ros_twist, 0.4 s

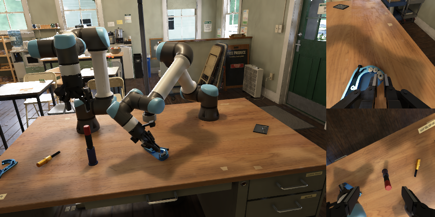R 553 -330 331, 1 0 -100, -42 -91 -1, 85. L 504 -11 75, 17 66 -74, 97 -25 0, 13. Camera 1472 -84 659, -92 12 -37, 14 99 -4

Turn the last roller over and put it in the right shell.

right_twist: {linear: {x: 0.000, y: 0.000, z: 0.000}, angular: {x: 0.00, y: 0.00, z: 0.00}}
right_gripper: {position: 0.085}
left_twist: {linear: {x: 0.000, y: -0.001, z: -0.013}, angular: {x: 0.01, y: 0.00, z: 0.00}}
left_gripper: {position: 0.000}
